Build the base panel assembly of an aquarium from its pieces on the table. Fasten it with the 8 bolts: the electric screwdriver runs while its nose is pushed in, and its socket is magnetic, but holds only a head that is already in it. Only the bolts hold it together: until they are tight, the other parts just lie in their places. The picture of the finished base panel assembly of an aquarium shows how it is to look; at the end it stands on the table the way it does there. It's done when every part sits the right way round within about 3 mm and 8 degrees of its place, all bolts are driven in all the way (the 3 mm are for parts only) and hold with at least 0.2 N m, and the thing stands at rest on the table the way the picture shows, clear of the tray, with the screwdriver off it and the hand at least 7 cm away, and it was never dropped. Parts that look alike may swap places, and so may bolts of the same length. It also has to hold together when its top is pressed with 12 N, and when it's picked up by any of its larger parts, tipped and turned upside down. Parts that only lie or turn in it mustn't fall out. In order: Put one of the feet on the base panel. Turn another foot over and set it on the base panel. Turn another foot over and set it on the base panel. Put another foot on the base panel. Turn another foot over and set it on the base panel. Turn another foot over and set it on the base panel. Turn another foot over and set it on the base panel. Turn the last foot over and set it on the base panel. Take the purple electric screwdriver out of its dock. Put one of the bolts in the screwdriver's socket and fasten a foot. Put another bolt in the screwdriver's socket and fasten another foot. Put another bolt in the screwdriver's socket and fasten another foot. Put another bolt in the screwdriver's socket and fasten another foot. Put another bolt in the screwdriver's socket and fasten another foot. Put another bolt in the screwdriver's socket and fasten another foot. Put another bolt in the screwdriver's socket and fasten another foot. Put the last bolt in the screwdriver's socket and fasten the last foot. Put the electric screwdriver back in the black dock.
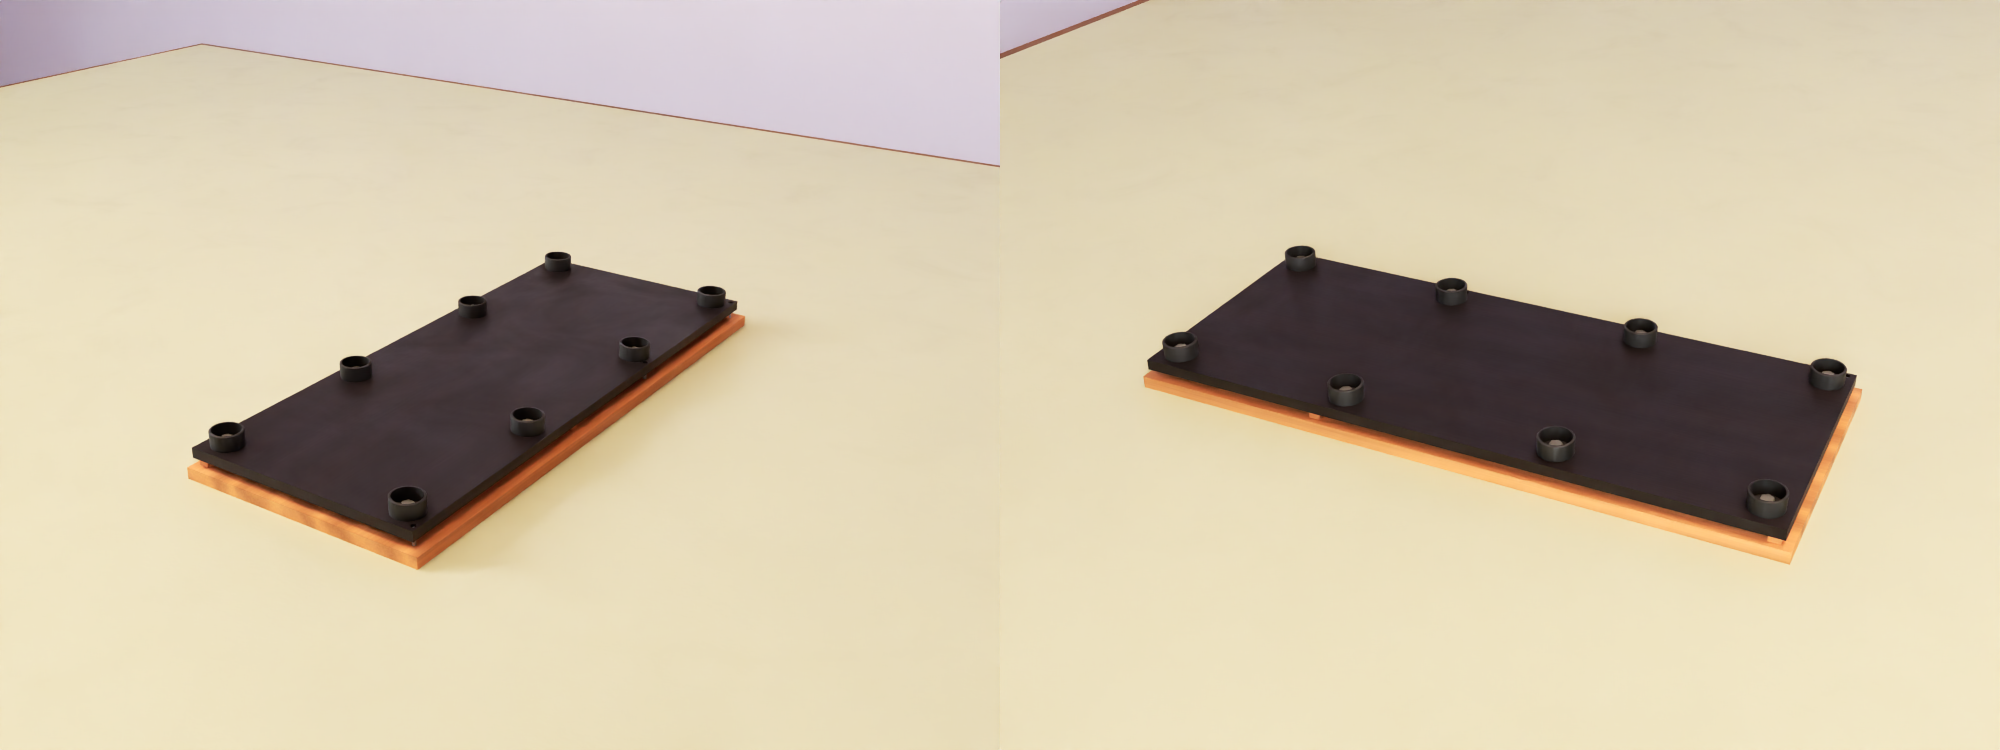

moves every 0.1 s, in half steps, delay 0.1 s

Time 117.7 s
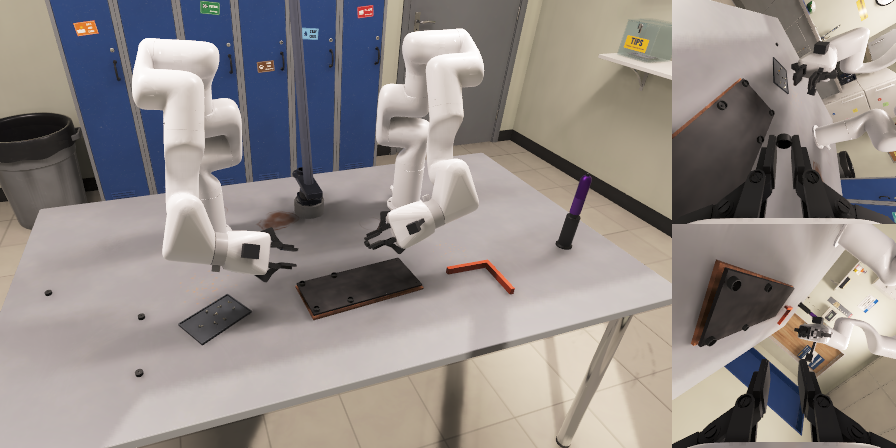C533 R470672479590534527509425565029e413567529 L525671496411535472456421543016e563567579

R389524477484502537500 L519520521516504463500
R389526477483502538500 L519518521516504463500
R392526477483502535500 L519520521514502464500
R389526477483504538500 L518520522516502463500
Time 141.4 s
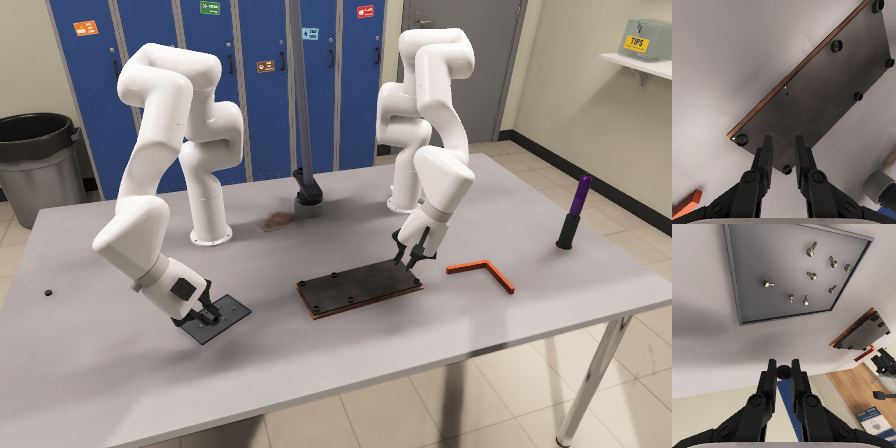C533 R434684443561579510544456578016e416571520 L546684493460592498412462528024e560567580

R594472558517498465500 L473478497483496535500
R594472558517498465500 L475478496483496535500
R594470558516498463500 L474478499484496537500
R592468558516496463500 L474480499486496536500
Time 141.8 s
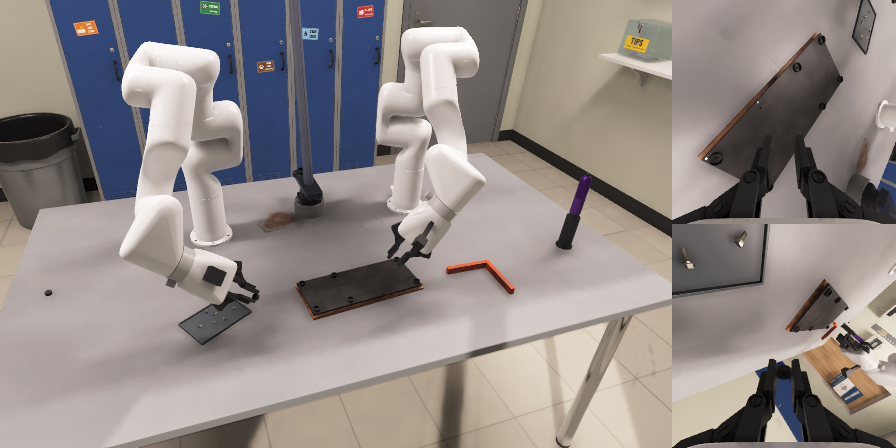C533 R454679456578559520529438573016e415570522 L540680493439578487423445532024e562567582

R594470561516496463500 L474480499484498537500
R596472562516496463500e521506492 L476478498484498537500
R594472561516498463500 L476480498484496537500
R590472559517498465500 L476478498484496537500
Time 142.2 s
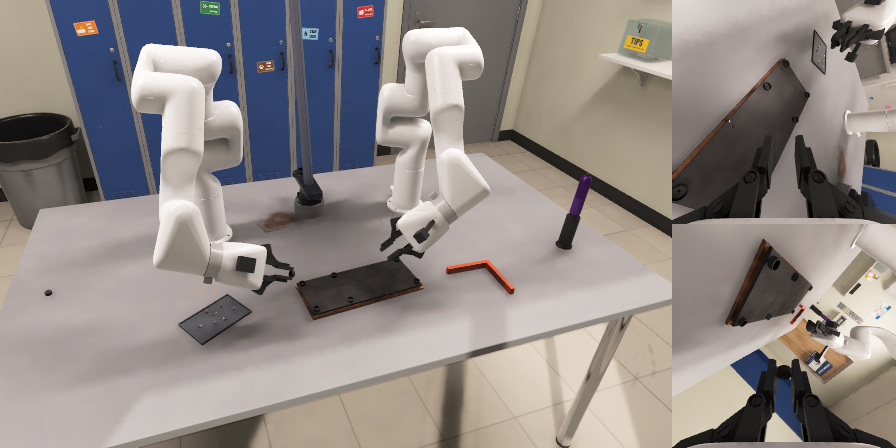C533 R474673468589535527509425566016e417570522 L534676492421558479439430537024e563567580

R593474559517498465500 L474480499484498537500
R596476557515498466500 L476478498484498537500
R586482547512500472500 L476478498486498536500
R575486542509500481500 L477478500486498536500
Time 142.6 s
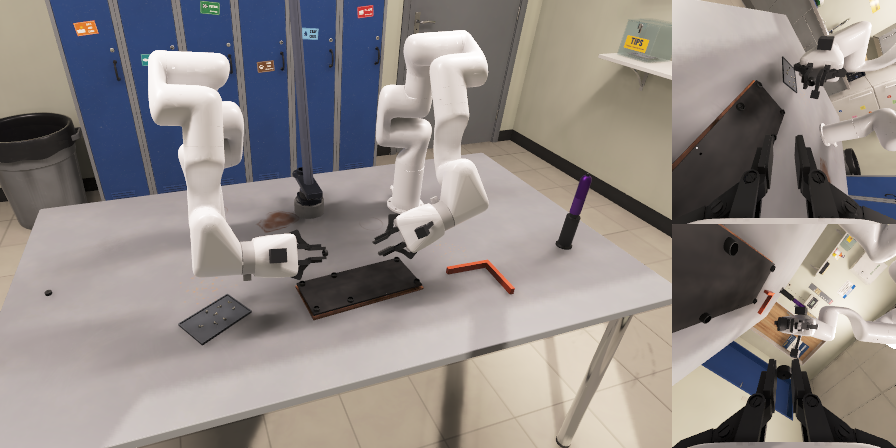C533 R493667480595510531489419558016e423573519 L529671492410534472457422544024e564569575

R557494530506500490500 L472480500486498536500
R537498516 L469484499489498532500
R519500505 L465486495491498524500
L463490492494498517500
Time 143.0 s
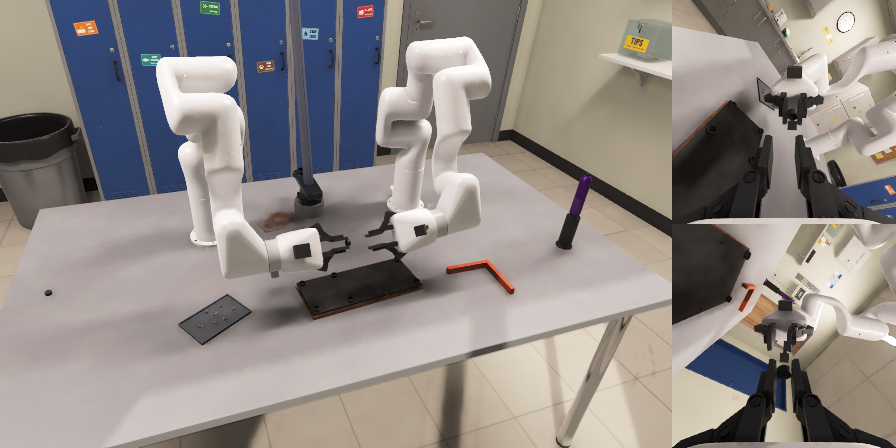C533 R505666486595500532482418554016e427574518 L523667491406509468475418551024e565572568

L464494491497500511500
L473500493e486506487
R500500500 L485498495498500501500
L493502500
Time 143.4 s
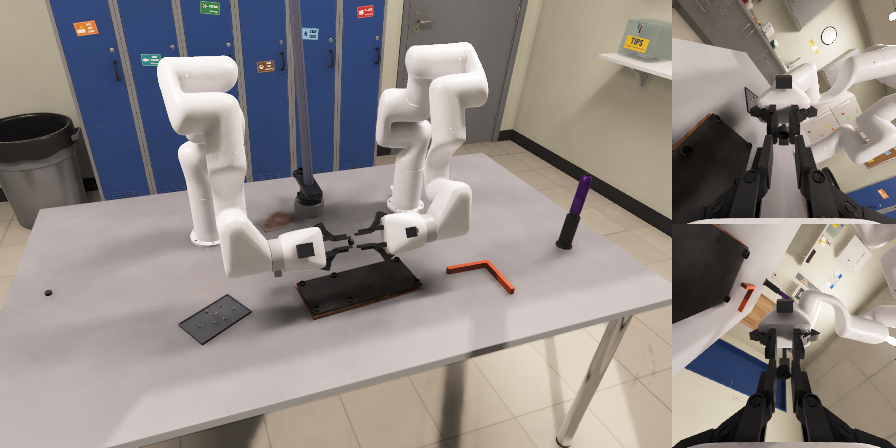C533 R506665486595500532482418554016e427574519 L517665489405500468481418554024e563574564

hold
hold
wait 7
L497500499
L494500497
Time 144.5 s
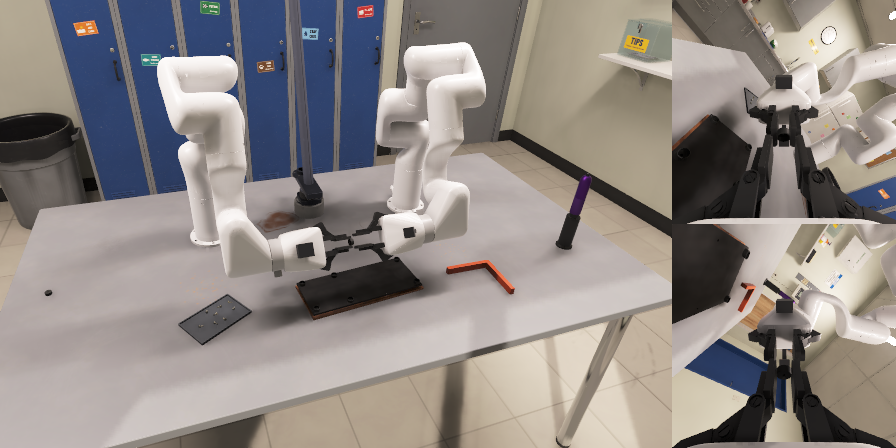C533 R506665486595500532482418554016e427574519 L516666489405500468482418554024e563575564

L490500494
L488500495
L491500496
L492500498
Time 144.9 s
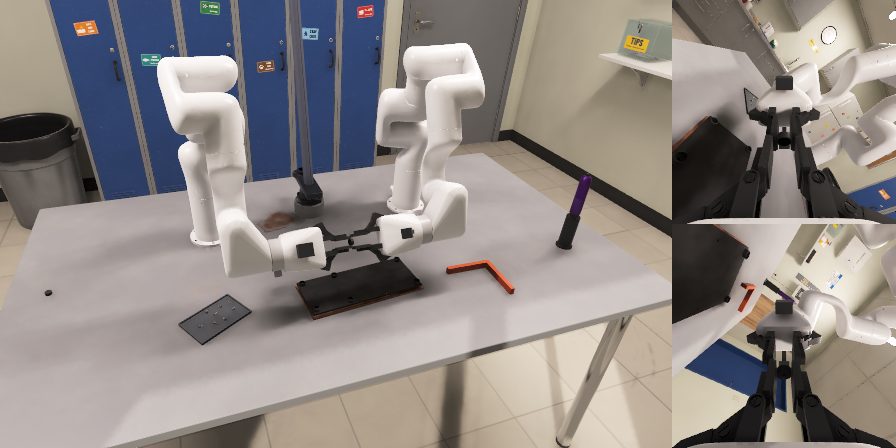C533 R506665486595500532482418554016e427574519 L514666489405500468482418554024e562575564

L495500496
hold
L497498499
L498498501500500500486
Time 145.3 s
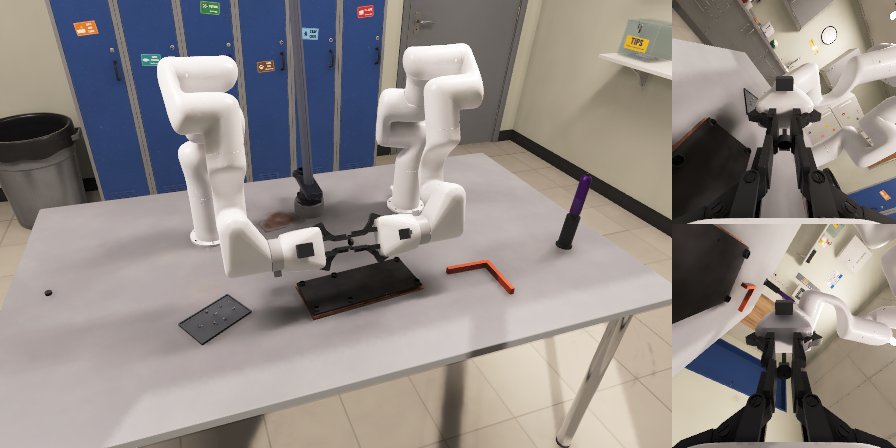C533 R506665486595500532482418554016e427574519 L513666488405500468481418554024e562575563

hold
hold
hold
hold
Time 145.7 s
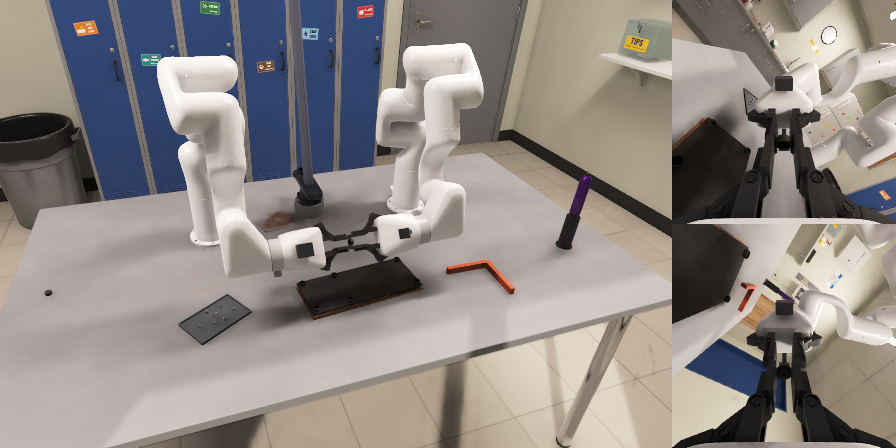C533 R506665486595500532482418554016e427574519 L513665488405500468481418554019e562575564

hold
hold
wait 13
R501500502500500500514
R501500502500500500510
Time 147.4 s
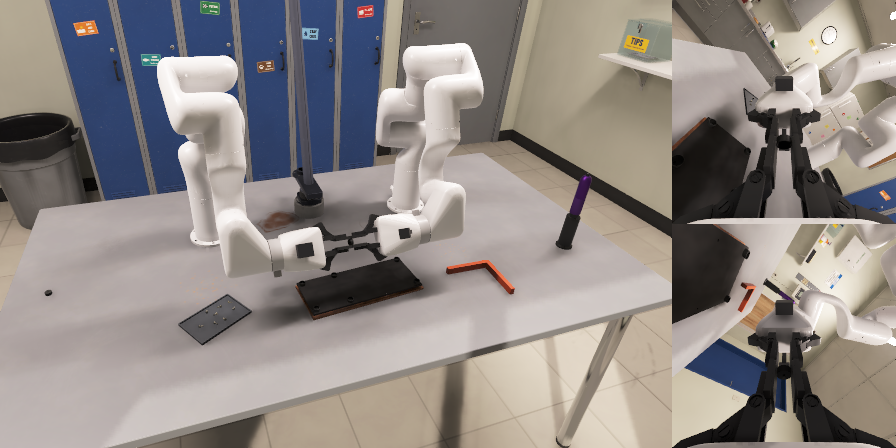C533 R506665486595500532482418554016e427574519 L513665488405500468481418554016e562575564

hold
hold
hold
R495500499 L504502502
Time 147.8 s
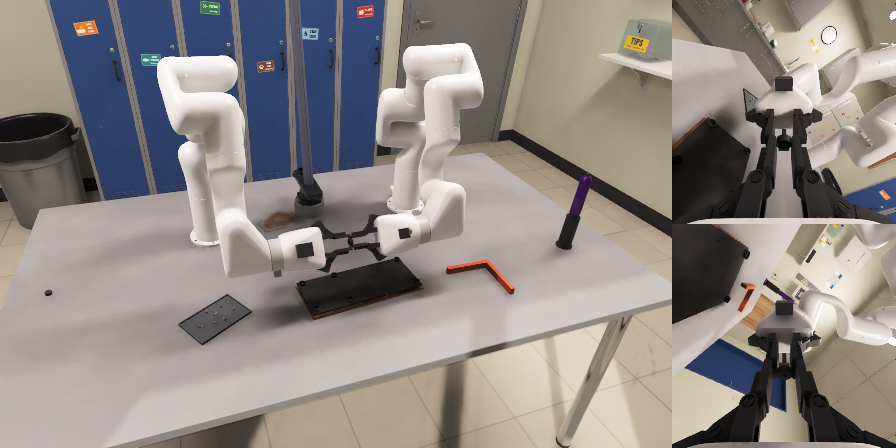C533 R506665486595500532482418554025e427574519 L513665488405500468481418554016e562575564

R485500495 L512502505
R466502490499500503500 L523504507502500496500
R446504487499500505500 L531504510502500492500
R424508489495500512505 L527508514507502484500
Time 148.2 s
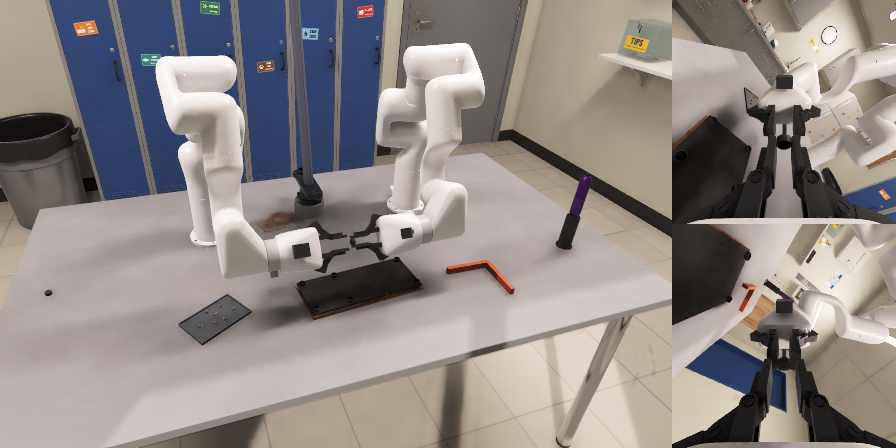C533 R503666486595500532482418554026e426574519 L515666489405501468481418553016e562574564

R409510491495498519500 L521514516510502478500
R398514492494498525500 L509516516511504471500
R391516496493496527497 L508520514515502466500
R388518498492496530500 L504518514516502463500
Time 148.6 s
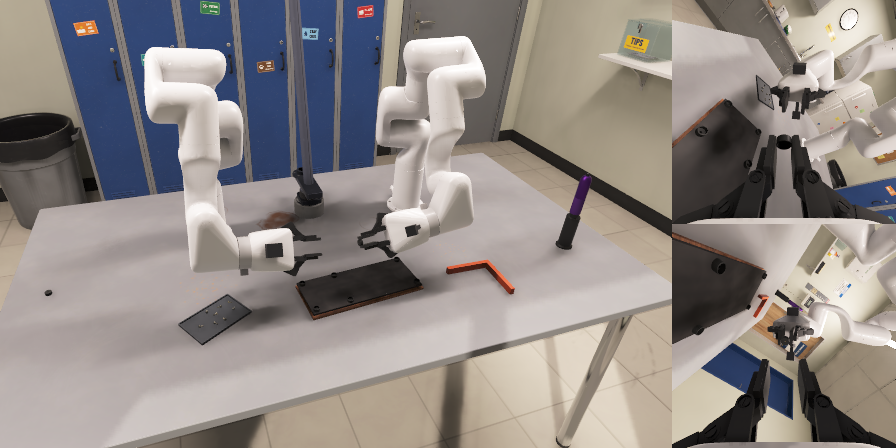C533 R485668484594513532492418557031e418570523 L520668492406517469470418549016e563571571

R390518497492496530500 L502520515516502463500
R390518497492498530500 L501520513516504463500
R390518497492496530500 L503520512516504463500
R386518495492496530500 L504518514516504463500
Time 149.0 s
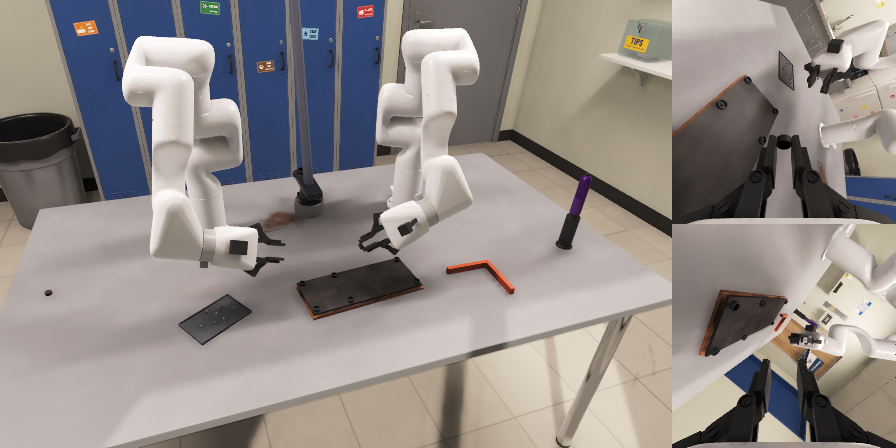C533 R462671484589533532508421561028e410567531 L521673495413543474450423541016e562567580

R389518493492496530500 L502520515514502464500
R388518494492496530500 L502520515514502464500
R386518495493496532500 L505520516516502463500
R386518495493496532500 L505520516516504463500
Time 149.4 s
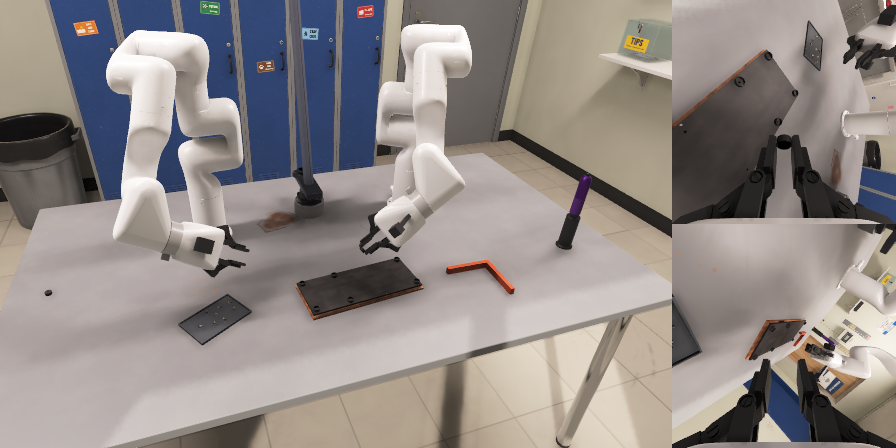C533 R439675483579552531522428566028e404565537 L522677498427565481433435535016e561565587

R388516494492496530500 L504518514517504465500
R386516495492496530500 L502518515517504465500
R384516496493496532500 L504518514516504463500
R386516495493496532500 L504520514514504464500
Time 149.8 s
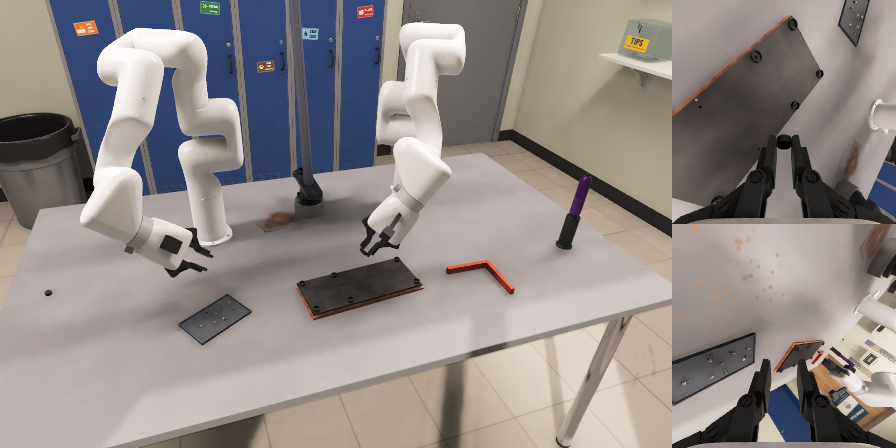C533 R415678483566569529535437570028e401565541 L523680501445583492419450530016e560565589

R386518495493496532500 L504520514515502466500
R384518491493498532500 L503520517517502465500
R385518493493498532500 L505516516517504465500
R385518493492496530500 L505516516517504465500
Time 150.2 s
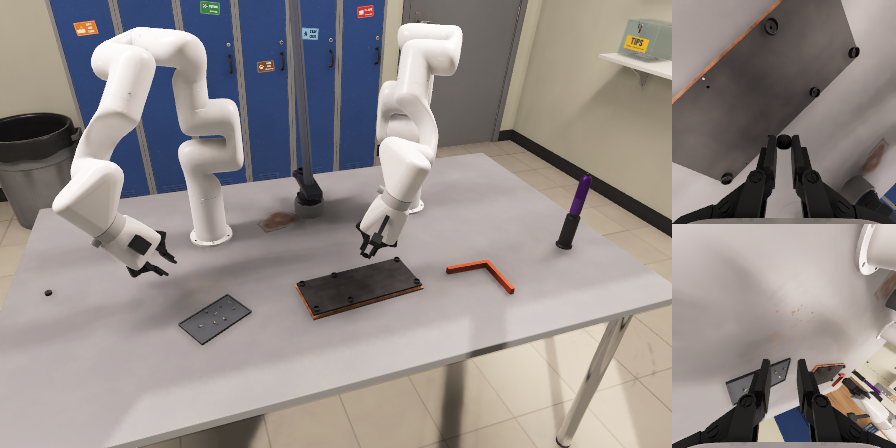C533 R392682482549583527546449573028e400565542 L523684504468595502409468527016e558565587

R388516494492496530500 L506518518517504465500
R388516494493496532500 L506520515515504466500
R387516497491498533500 L505522513514502469500
R389516496493498532500 L504528511511502475500
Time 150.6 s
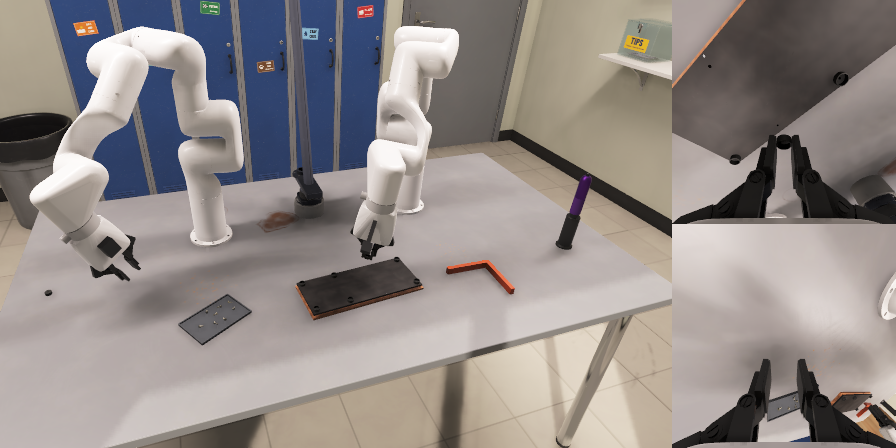C533 R369685481530593523554464576028e399565539 L524688507492599513405488528016e555567582

R384516496493496532500 L502530508508502482500
R383516494493496532500 L502530503505502488500
R384514496492498530500e503512457 L501524502
R389514493492498530500 L500514500
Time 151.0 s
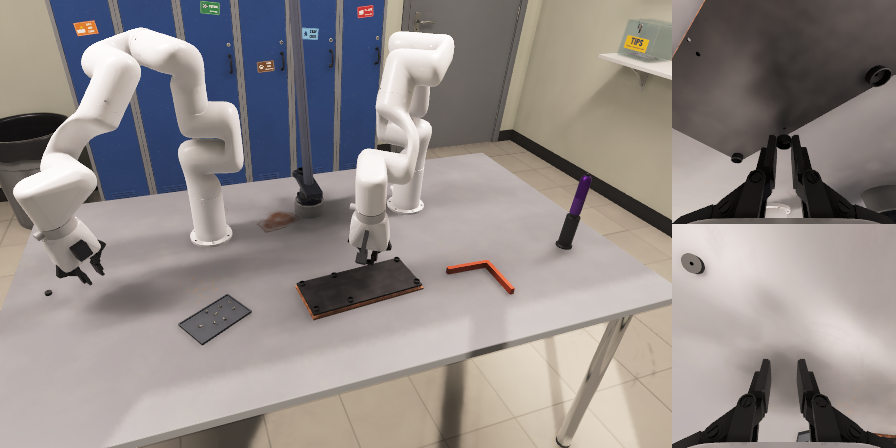C533 R345688481509598519558479579028e398566533 L525694509506598519404500528016e551569576

R389516493493496532500 L500508500500500500500
R409524495495496526500 L500502500
R428530496494498522500
R457530497
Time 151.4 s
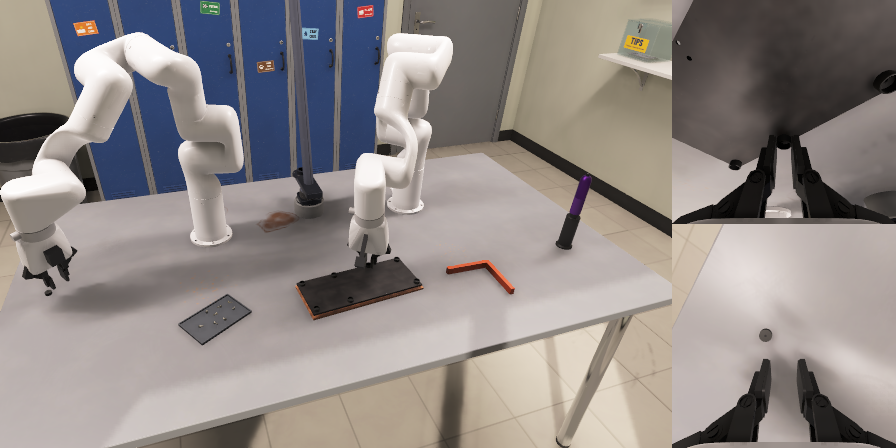C533 R324692480490598515559494580028e398570522 L525696509507598519404501528016e550570575

R478526499498500508500
R492516498
R501508497
hold
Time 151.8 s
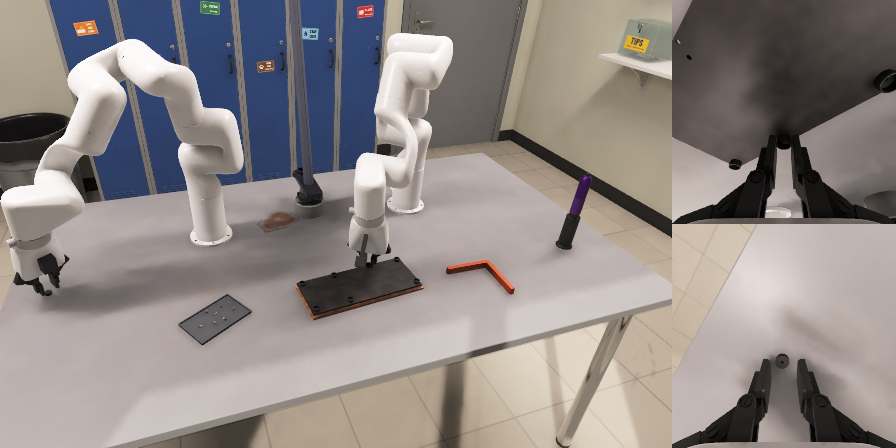C533 R318697480484598513559499580028e396573516 L525696509506598519404501528016e550570575

hold
hold
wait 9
R499506498 L500502500
R499510498 L497506499
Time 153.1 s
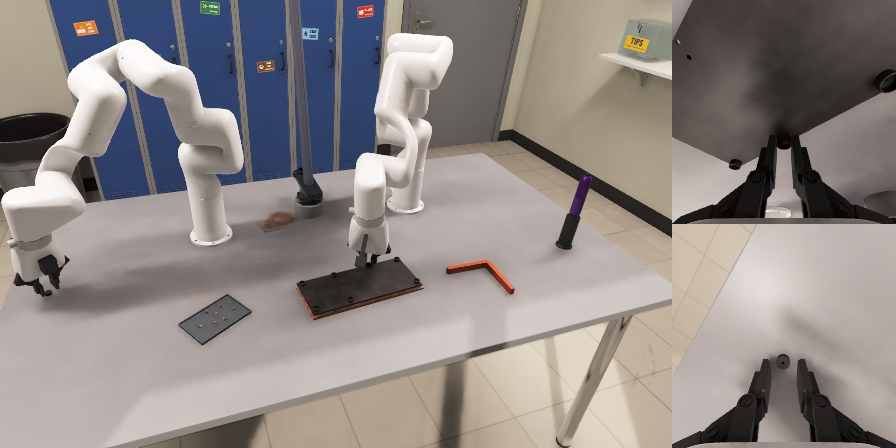C533 R318697480483598513560499580028e396573516 L525696509506598519404501528016e550570575

R501516497 L498508501
R499514498 L500508500500500500514
R500512500 L502506499500500500508
hold
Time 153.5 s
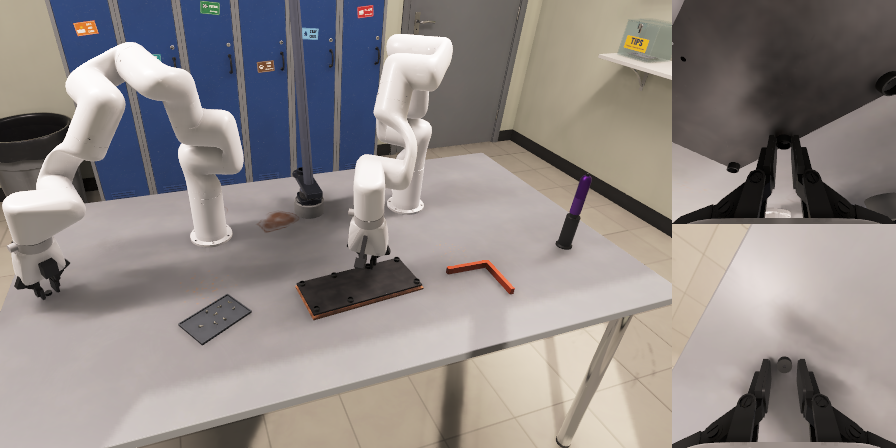C533 R318700480483598513559499580028e396574514 L525697509507598519404501528016e550570574

R501502502 L500502500
hold
hold
R501502502500500500482
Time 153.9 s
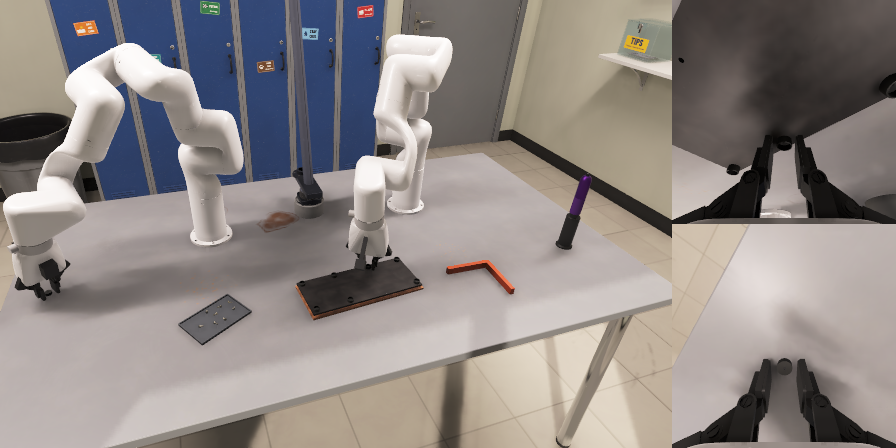C533 R318700480483598513560500580028e395575514 L525698509507598519404501528024e550571574

hold
hold
R499504498
hold
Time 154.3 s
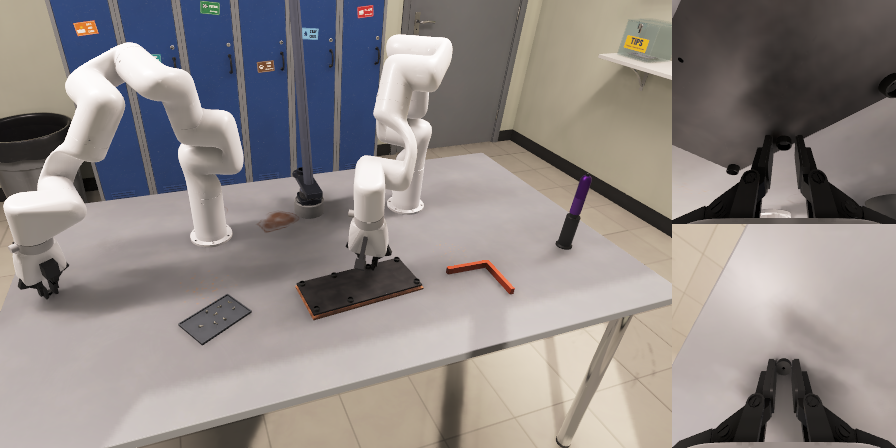C533 R318700480484598513560499580016e396574514 L525697509507598519404501528024e550571574

hold
hold
R499504498500500500490
hold
hold
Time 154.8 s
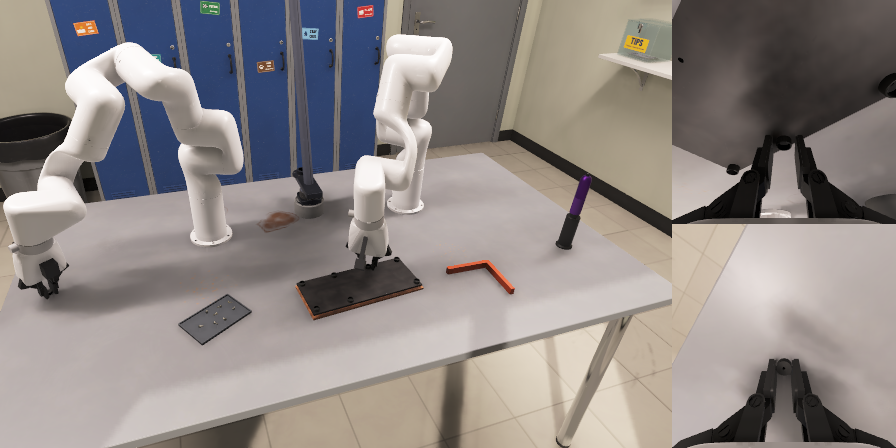C533 R318700480484598513560499580016e395574514 L525697509507598519404501528024e550571574

hold
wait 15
L500498500
R499498498 L500494500
R502490499 L499486498
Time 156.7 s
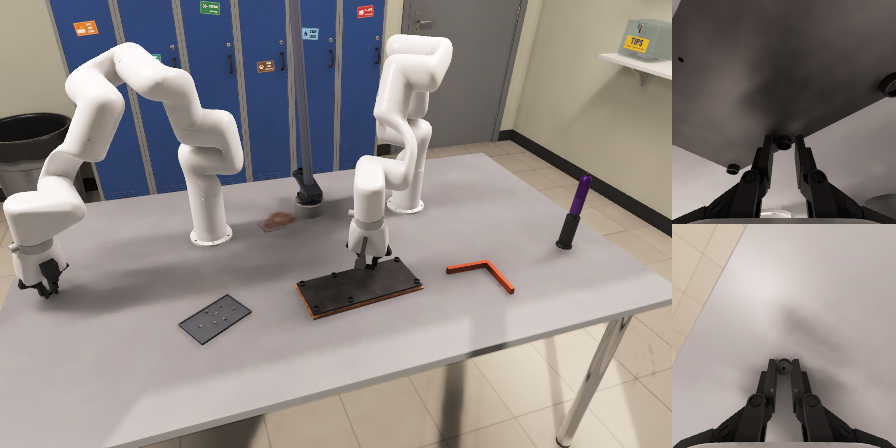C533 R318700480484598513560499580016e395574514 L525697509507598519404501528024e550571574

R513478499500500496500 L499478498498500504500
R532470502502500492500 L500470496496498509500
R559470502504502484500 L501470495492498518500
R584474502506502478500 L498472489489498525500
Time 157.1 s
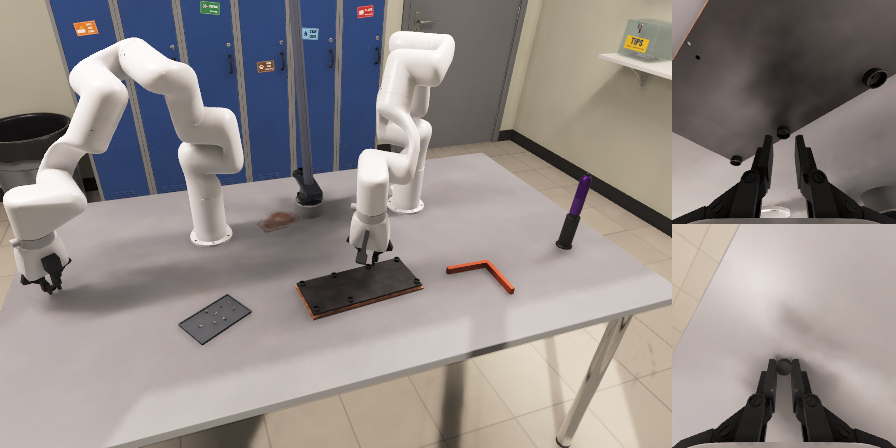C533 R323696480487598513559497580016e397572518 L525692508502598517404497528024e552569577

R600476502505502474500 L498478489488498530500
R609480504508502470500 L496480486485496534500
R614482505508502470500 L498482485483496535500
R616482504510502469500 L498482485483496535500
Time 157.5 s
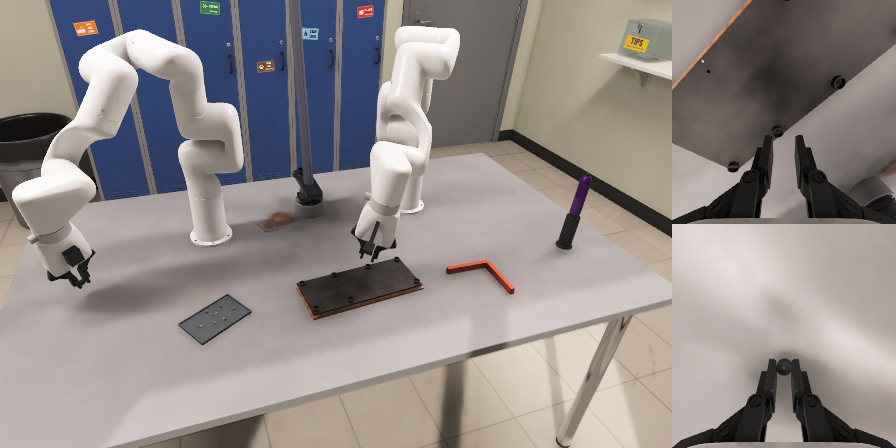C533 R343691481506598518559482579016e399567529 L524688506480598508406479527024e556567583

R616482504509504467500 L499480487484496537500
R617480501509504467500 L501480486484496537500
R616480504507502468500 L498480485483496535500
R619482502507502468500 L497480488483498535500
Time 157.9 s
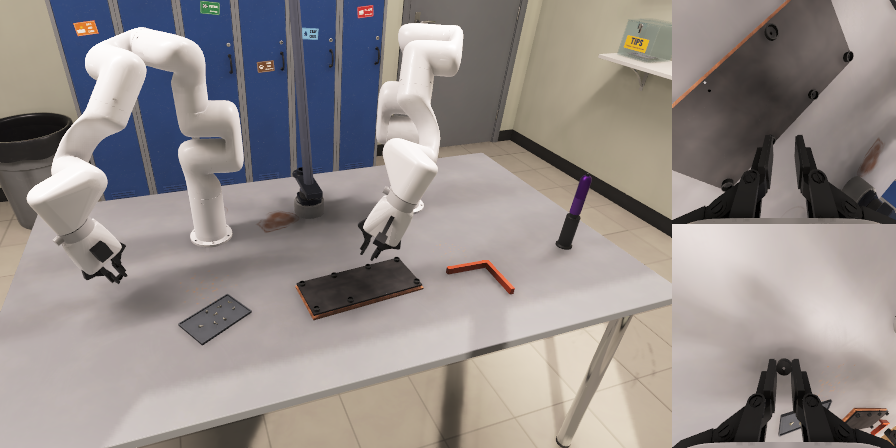C533 R367688481527594522555466576016e399565537 L524684503456590496413459529024e559565587

R616482504508504470500 L498478485483496535500
R618480503508502470500 L499480487484496537500
R613480503507502468500 L497480488486498536500
R617480501509502467500 L499480487486498536500
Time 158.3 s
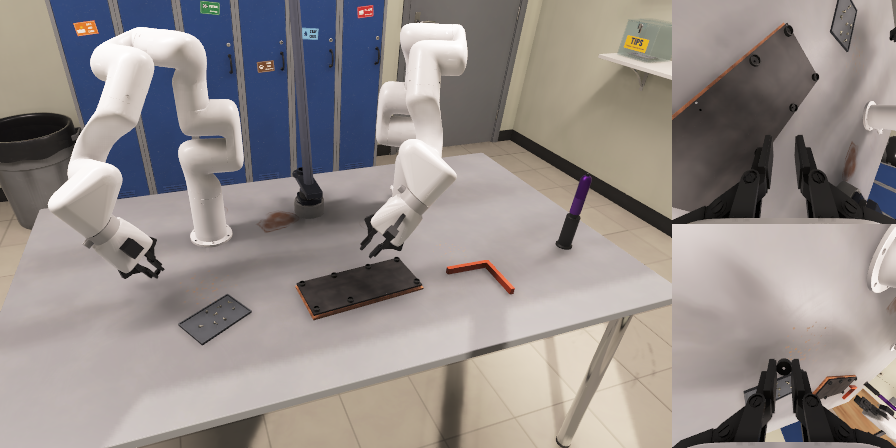C533 R390684482546585526547452574016e400565541 L524680500436575486425442532024e561565588

R614480501507504468500 L496478486484498537500
R612480502507504468500 L501478486484496537500
R616480504507504468500 L501478486484496537500
R613480503508502470500 L501478486486498536500
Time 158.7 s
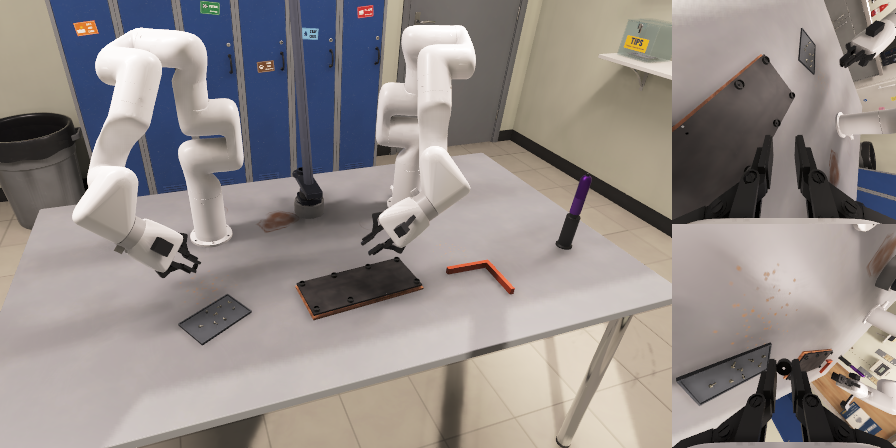C533 R414680482564571529536439570016e401565540 L523675497419555477441429538024e562566585

R613480503508502470500 L501478486486498536500
R615480502509504467500 L502476487484496537500
R615480502509504467500 L500478488484496537500
R612480502507504468500 L501478486484498537500e503522445
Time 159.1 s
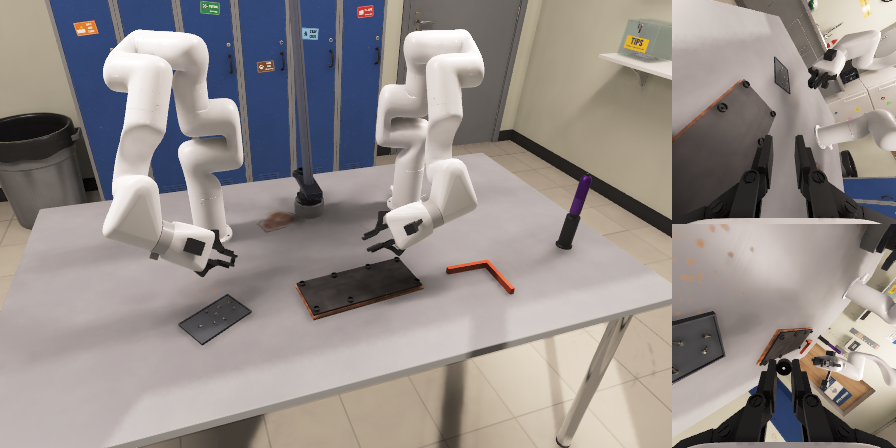C533 R437676483577554532523428566016e404565537 L523670495409530471459421545024e564568578

R612482502508504470500 L495480487485498534500
R613482503508504470500 L488482488488498530500
R615482502507504468500 L479486487491500524500
R609482501507504468500e540514465 L471492487496500516500
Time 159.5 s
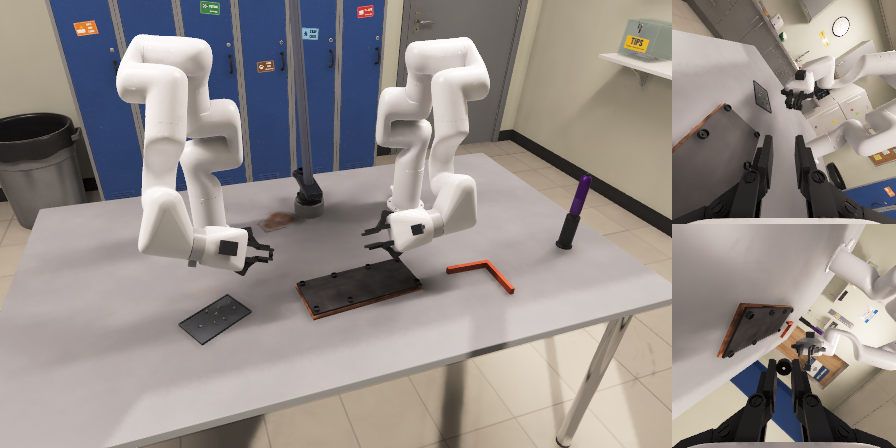C533 R461672483587535534508421561016e409566531 L522666492406506468477418552024e564572568

R611482504508504470500 L471496487499500510500
R612480502508504470500 L475500494
R613480503508504470500 L485500495498500501500
R609480504507504473500 L493500500
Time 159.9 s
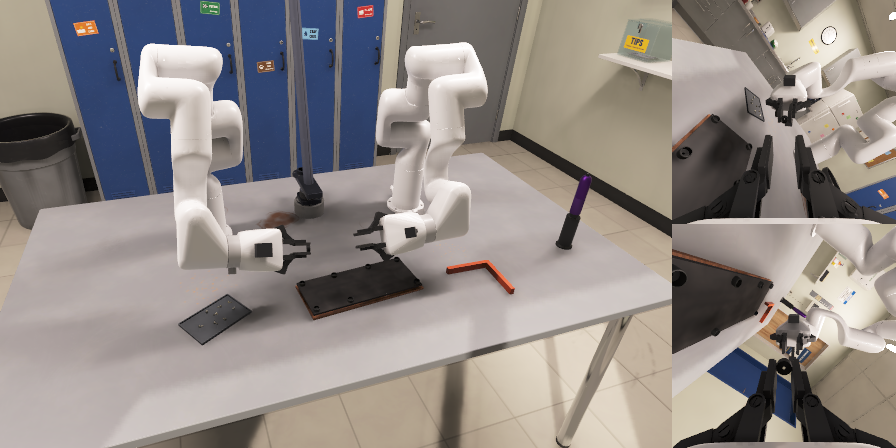C533 R484668484593514534492418557016e417570524 L516665489405500468482418554024e564574564

R599484507506504478500
R583492512505504485500
R559498510
R540500509501502497500
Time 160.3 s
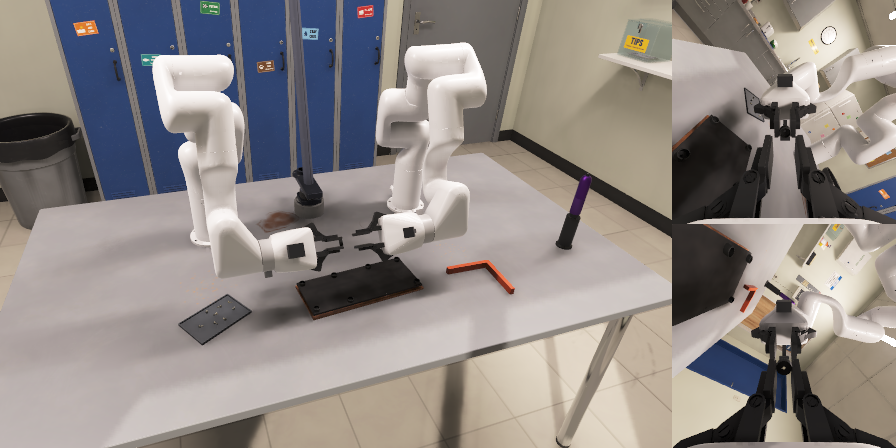C533 R502665486595500532482418554016e424574519 L516665489405500468481418554024e563574564

R520500502
hold
hold
hold
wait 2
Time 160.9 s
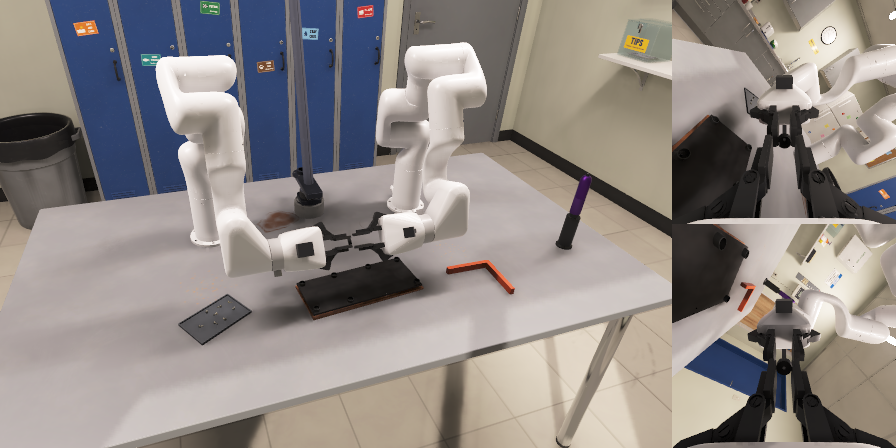C533 R506665486595500532482418554016e426574519 L516665489405500468481418554024e563574564

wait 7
L495500499
L489500497
L486498496
L488498495
L493498495
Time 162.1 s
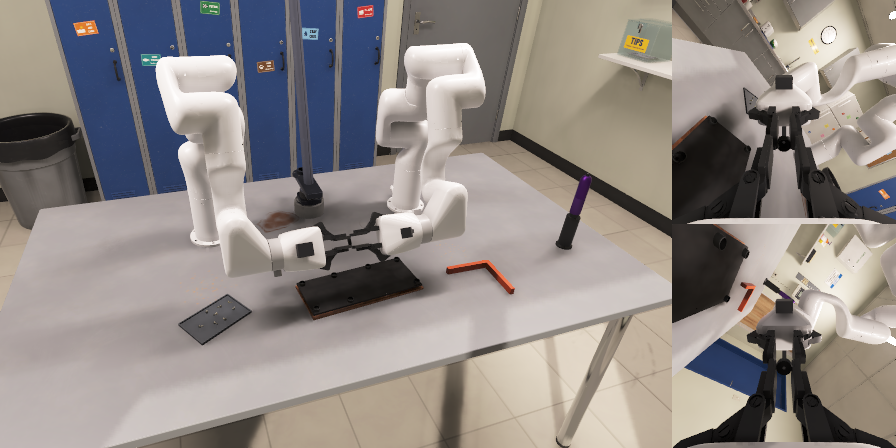C533 R506665486595500532482418554016e426574519 L514665489405500468482418554024e563574564

L494500497
hold
hold
L498500501500500500486
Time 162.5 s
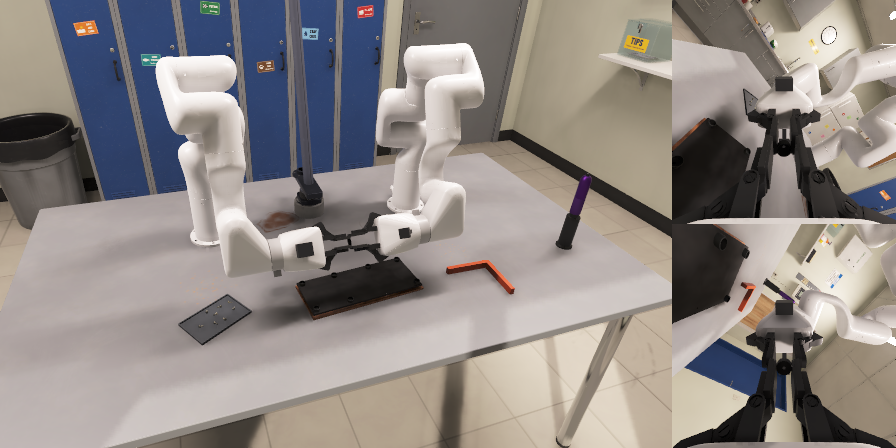C533 R506665486595500532482418554016e426574519 L513665488405500468481418554024e562575564

hold
hold
hold
hold
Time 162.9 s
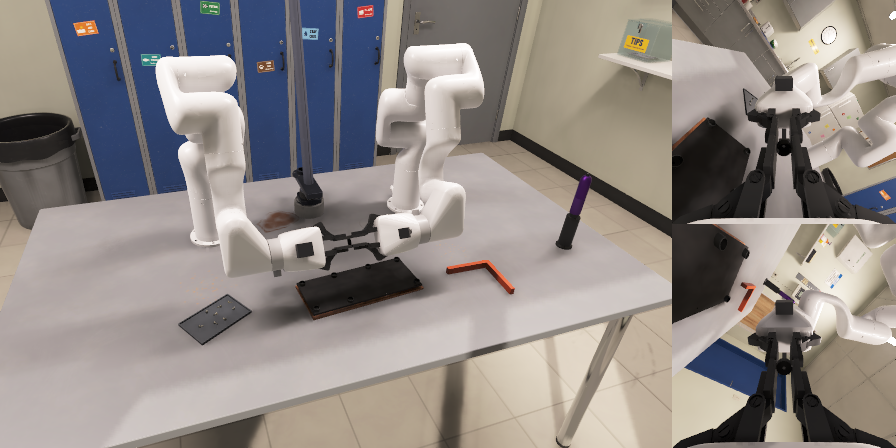C533 R506665486595500532482418554016e426574519 L513665488405500468481418554016e563575564

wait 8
R503500501500500500515
R503500501500500500510
hold
hold
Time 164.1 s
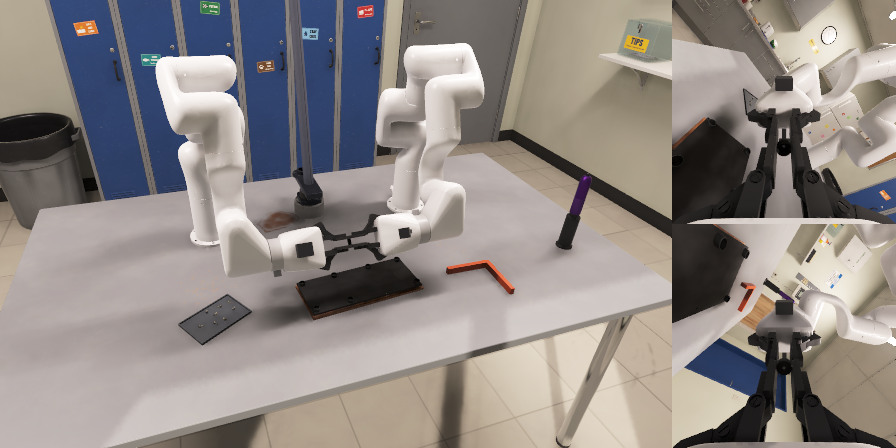C533 R506665486595500532482418554016e426574519 L513665488405500468481418554016e563574564

hold
hold
R497500499 L503500501
R492500498 L509500504
